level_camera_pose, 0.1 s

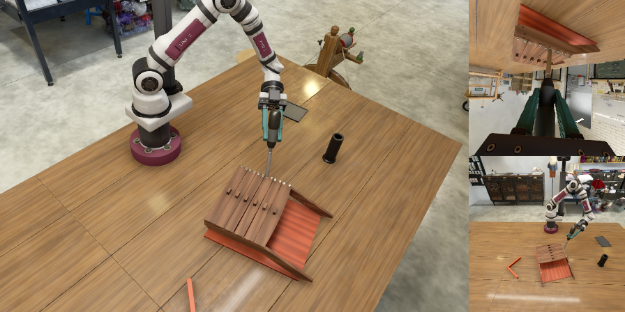R 162 633 693, -1 35 -94, 100 1 -1, 29. Camera 829, 6 72 69, 100 -8 0
R541658423499535406600501499029

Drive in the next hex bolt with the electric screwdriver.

R541656422499538407600500499000
